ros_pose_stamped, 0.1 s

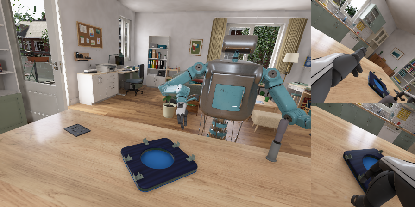R 518 -257 111, 6 27 -96, 98 -18 1, 21, tips 15 22 124, 15 72 125, 6 43 74. L 532 293 221, -16 -98 -9, -99 16 3, 0, tips 64 -96 79, 23 -80 105, 5 -84 111. Base. Camera 1351 -184 497, -91 -28 -30, -31 95 7
right_pose: {position: {x: 0.5185, y: -0.2570, z: 0.1115}, orientation: {x: -0.762, y: -0.633, z: -0.110, w: 0.085}}
right_gripper: {position: 0.0210}
right_thumb: {thumb_x: 0.0147, thumb_y: 0.0216, thumb_z: 0.1244}
right_index: {index_x: 0.0154, index_y: 0.0720, index_z: 0.1252}
right_middle: {middle_x: 0.0064, middle_y: 0.0433, middle_z: 0.0742}
left_pose: {position: {x: 0.5320, y: 0.2926, z: 0.2210}, orientation: {x: 0.485, y: -0.554, z: 0.429, w: 0.523}}
left_gripper: {position: 0.0000}
left_thumb: {thumb_x: 0.0639, thumb_y: -0.0960, thumb_z: 0.0794}
left_index: {index_x: 0.0227, index_y: -0.0804, index_z: 0.1052}
left_middle: {middle_x: 0.0046, middle_y: -0.0842, middle_z: 0.1107}
base: {forward: 0.0000, left: 0.0000, turn_left: 0.000}

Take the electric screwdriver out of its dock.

right_pose: {position: {x: 0.5041, y: -0.3025, z: 0.1150}, orientation: {x: -0.732, y: -0.676, z: -0.062, w: 0.055}}
right_thumb: {thumb_x: 0.0149, thumb_y: 0.0216, thumb_z: 0.1244}
right_middle: {middle_x: 0.0063, middle_y: 0.0436, middle_z: 0.0737}
left_pose: {position: {x: 0.5332, y: 0.2753, z: 0.2172}, orientation: {x: 0.468, y: -0.533, z: 0.446, w: 0.546}}
left_thumb: {thumb_x: 0.0640, thumb_y: -0.0961, thumb_z: 0.0794}
left_index: {index_x: 0.0227, index_y: -0.0804, index_z: 0.1051}
left_middle: {middle_x: 0.0052, middle_y: -0.0841, middle_z: 0.1106}
